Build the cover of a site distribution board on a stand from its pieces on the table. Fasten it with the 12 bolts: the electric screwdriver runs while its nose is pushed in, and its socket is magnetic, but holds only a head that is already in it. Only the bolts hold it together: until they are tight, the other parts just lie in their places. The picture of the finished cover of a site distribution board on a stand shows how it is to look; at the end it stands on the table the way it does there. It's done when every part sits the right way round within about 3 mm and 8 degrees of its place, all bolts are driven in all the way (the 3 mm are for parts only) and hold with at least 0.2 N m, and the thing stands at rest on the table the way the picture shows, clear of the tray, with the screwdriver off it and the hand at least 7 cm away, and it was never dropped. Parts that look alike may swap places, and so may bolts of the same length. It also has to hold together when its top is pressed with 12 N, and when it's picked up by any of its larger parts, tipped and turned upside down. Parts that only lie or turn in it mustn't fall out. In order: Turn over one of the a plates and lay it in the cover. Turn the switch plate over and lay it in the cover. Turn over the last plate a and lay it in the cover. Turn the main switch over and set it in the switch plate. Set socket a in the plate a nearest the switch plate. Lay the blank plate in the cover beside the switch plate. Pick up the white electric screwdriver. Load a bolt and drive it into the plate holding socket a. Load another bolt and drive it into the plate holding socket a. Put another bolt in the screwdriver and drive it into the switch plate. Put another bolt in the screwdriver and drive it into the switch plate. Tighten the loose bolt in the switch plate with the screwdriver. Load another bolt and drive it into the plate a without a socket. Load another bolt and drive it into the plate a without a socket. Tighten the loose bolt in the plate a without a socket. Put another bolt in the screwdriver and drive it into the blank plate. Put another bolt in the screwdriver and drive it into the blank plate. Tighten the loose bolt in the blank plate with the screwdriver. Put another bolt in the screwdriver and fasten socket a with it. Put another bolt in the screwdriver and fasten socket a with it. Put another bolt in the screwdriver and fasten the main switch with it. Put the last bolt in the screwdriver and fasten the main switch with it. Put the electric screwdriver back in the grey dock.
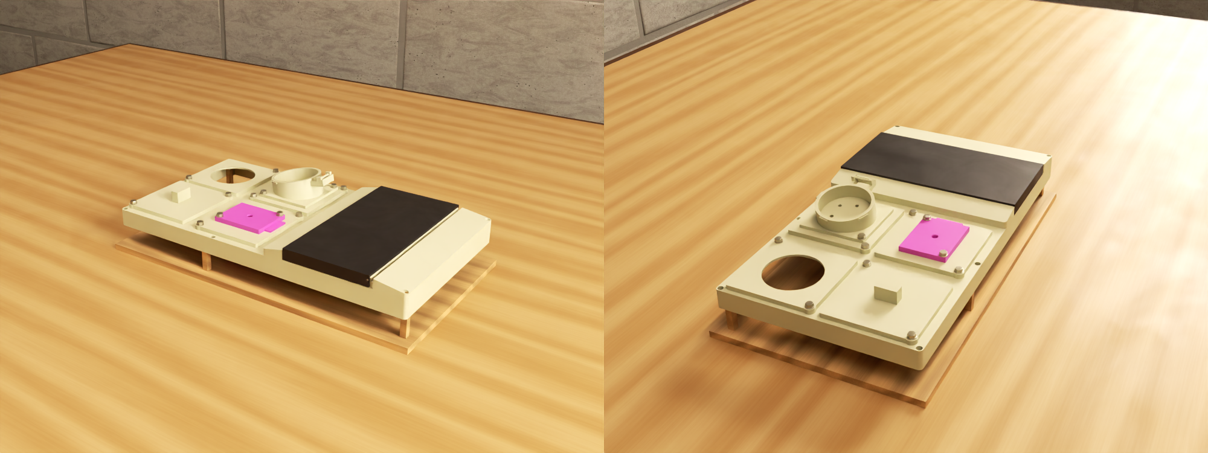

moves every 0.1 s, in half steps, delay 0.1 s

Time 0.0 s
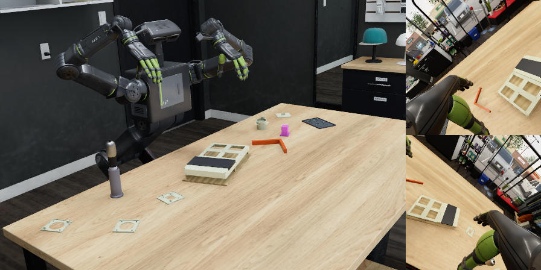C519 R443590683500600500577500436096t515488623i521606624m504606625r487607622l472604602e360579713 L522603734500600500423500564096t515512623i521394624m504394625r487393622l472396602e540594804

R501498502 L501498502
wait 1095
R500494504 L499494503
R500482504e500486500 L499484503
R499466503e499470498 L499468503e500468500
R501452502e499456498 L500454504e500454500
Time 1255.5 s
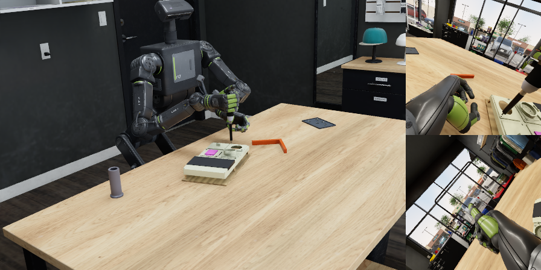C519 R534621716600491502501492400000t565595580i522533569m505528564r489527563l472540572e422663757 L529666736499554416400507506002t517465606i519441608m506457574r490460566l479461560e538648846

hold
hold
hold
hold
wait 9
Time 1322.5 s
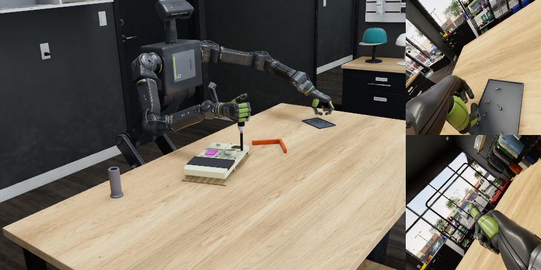C519 R545626695600492495494491401000t565595580i522532567m505528563r489527562l472539572e435658753 L640676812511599491406513532003t517466606i518440608m506456574r490460566l479461560e570616887

hold
hold
hold
hold
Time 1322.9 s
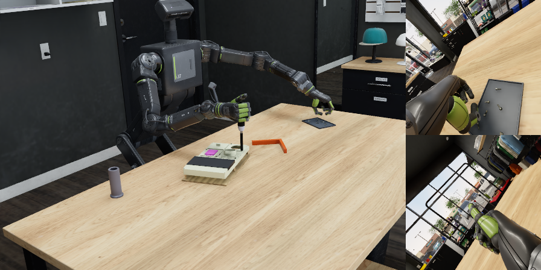C519 R545626695600492495494491401000t565595580i522532567m505528563r489527562l472539572e435658754 L640676812511599491406513532003t517466606i518440608m506456574r490460566l479461560e570616887

R497512499
hold
hold
hold
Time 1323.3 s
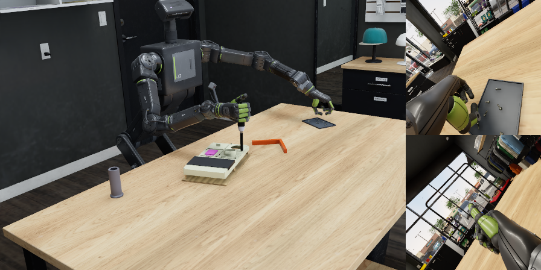C519 R545626695600492495494491401000t565595580i522532567m505528563r489527562l472539572e435658754 L640676812511599491406513532003t517466606i518440608m506456574r490460566l479461560e570616887

hold
hold
hold
hold
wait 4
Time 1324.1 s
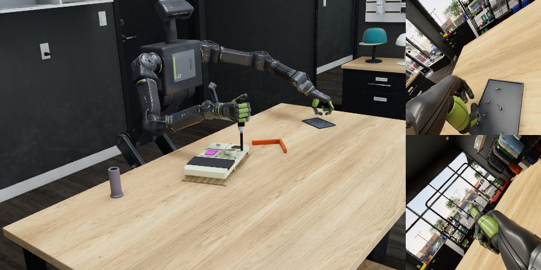C519 R545626695600492495494491401000t565595580i522532567m505528563r489527562l472539572e435658754 L640676812511599491406513532003t517466606i518440608m506456574r490460566l479461560e570616887

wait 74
L496500498
R494504499 L496506493
R497500499 L493512488
R497498499 L491518482
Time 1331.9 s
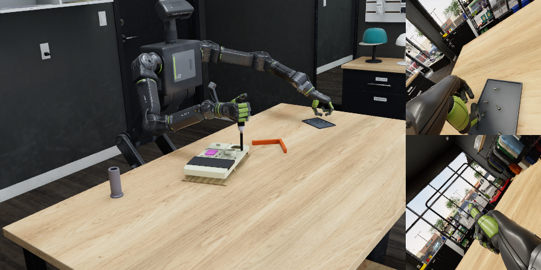C519 R544625695600492495494491401000t565595580i522532567m505528563r489527563l472539572e435658753 L640677811511599491406513532003t517466606i518440608m506456574r490460566l479461560e570617887

R495498496503500498500 L489522479
R493500488510500496500 L491522485
R491502477516502495500 L493518493
R489504467522502494500 L495514496
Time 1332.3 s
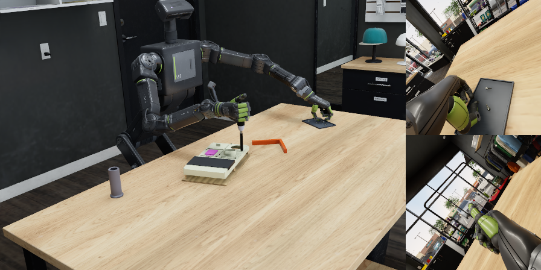C519 R544625692599491494494497400000t565595580i522532567m505528563r489527562l472539572e435657752 L638683807511599491406513532003t517466606i518440608m506456574r490460566l479461560e568620882

R488508458526500493500 L497510499
R491510454529500494500 L499506503500498500500
R492512453530500496500e498476473 L499508503
R492516456529500494500e496476474 L499508503500500500500
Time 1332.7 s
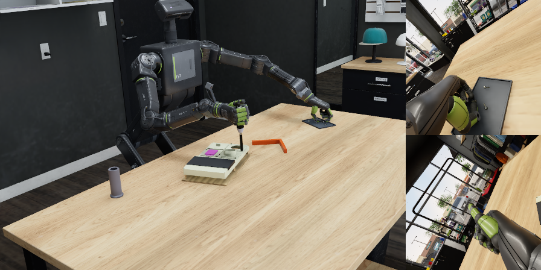C519 R542625684599488492494515401000t565595580i522532567m505528563r489527562l472539572e434653748 L638684807511599490406514531002t517465605i518440608m506456574r490460566l479461560e568621882

R494516464525502494500 L499506503t500496502i501505500
R495510477517502497500 Lt500497502
R497506488511500498500 Li501505500
R499498494 Lt500499501i500505499
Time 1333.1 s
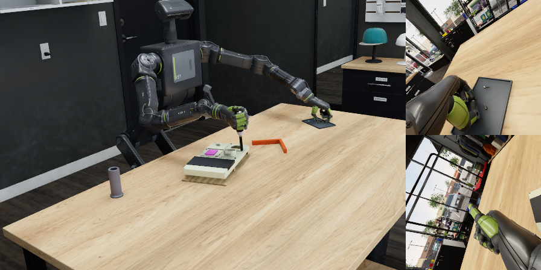C519 R541627677599487490495530405000t565595580i522532567m505528563r489527562l472539572e433648743 L638684807511599490406514531000t517461605i519444608m506457574r490460566l479461560e568621882

R498492497 Li500505499
R497484495 Lt500504501i500501500
R497476495 Lt500502500i500502499m500500499r500500499l500500499
R499476498 Lm500500497r500500497l500500497
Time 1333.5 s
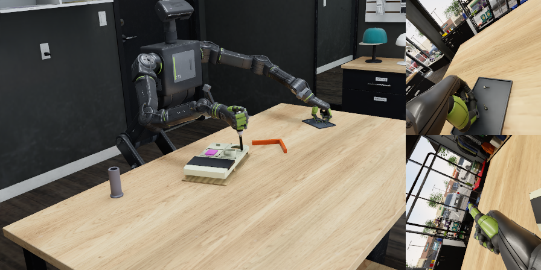C519 R541626675599486490495531405000t565595580i522532567m505528563r489527562l472539572e433647743 L638684807511599490406514531000t517461605i519447608m506457574r490460566l479461560e568621882

R499476503 Lt500500501i500502499
R499472503 Lm500500497r500500497
R499472503e501486490 Lm500500497r500500497l500499498
R498476504 Lr500499498
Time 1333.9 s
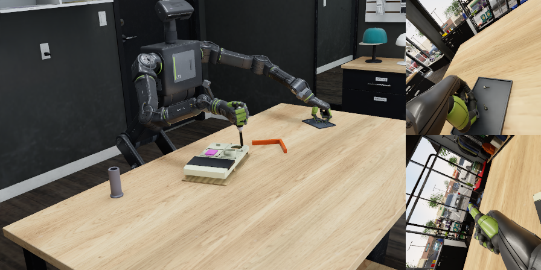C519 R541620675599486490495531405000t565595580i522532567m505528563r489527562l472539572e434645741 L638684807511599490406514531000t517461604i519448607m506457570r490460562l479461556e568621882

R498482504 Lm500500498r500499498l500499498
R499490503 L498500504
L498496504
L498492504i500502499m500499499
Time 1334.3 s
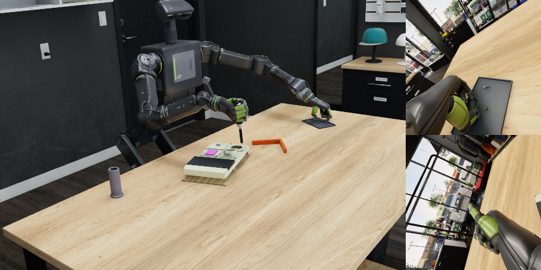C519 R541619675599486490495531405000t565595580i522532567m505528563r489527562l472539572e433644740 L638684807511599490406513531000t517461605i519448607m506457568r490459560l478460554e568621882

L497484502t500499500e503488501
L497478502
L497476502
L498480501
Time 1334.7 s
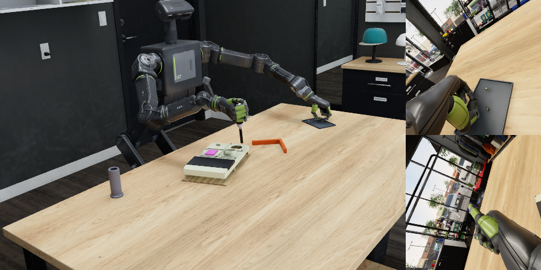C519 R541618676598486490495531405000t565595580i522532567m505528563r489527562l472539572e433644740 L638681807511599491406514531000t517462605i519448607m506456567r490459560l478460554e569619884

L500484500
Li500502500
hold
Lt500498499
